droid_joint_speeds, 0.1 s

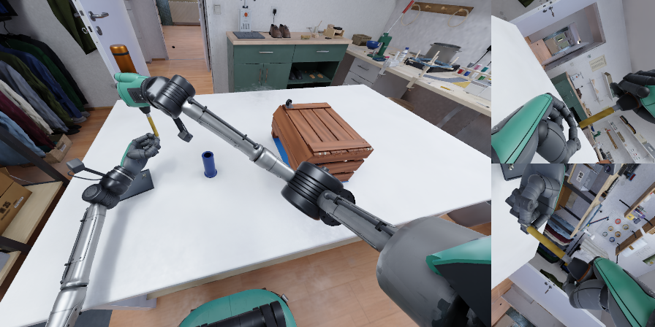R joints 65 2 -49 84 15 -42 -66, 683 136 1036, 99 1 -12, -2 99 -15, 0, tips 34 64 102, 20 39 66, 5 38 66, -9 34 62, -22 32 59. L joints 21 12 -1 86 111 -36 7, 622 131 902, 26 -93 25, -97 -25 3, 0, tips 18 -40 106, 19 -52 108, 6 -45 63, -10 -43 56, -22 -42 51. Torso joints 198. Base. Head -14 37. Camera 162 -20 1244, 65 -19 -74, -23 -97 4

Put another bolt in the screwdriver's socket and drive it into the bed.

[0.00, 0.00, 0.00, 0.00, 0.00, 0.00, 0.00, 1.00, 0.000, 0.000, 0.000, 0.000, 0.000, 0.000, 0.000, 0.000, 0.000, 0.000, 0.000, 0.000, 0.000, 0.000, 0.000, -0.02, 0.03, 0.00, 0.05, -0.01, 0.02, 0.05, 1.00, 0.000, 0.000, 0.000, 0.000, 0.000, 0.000, 0.000, 0.000, 0.000, 0.000, 0.000, 0.000, 0.000, 0.000, 0.000, 0.000, 0.000, 0.000, 0.00, 0.00, 0.00]
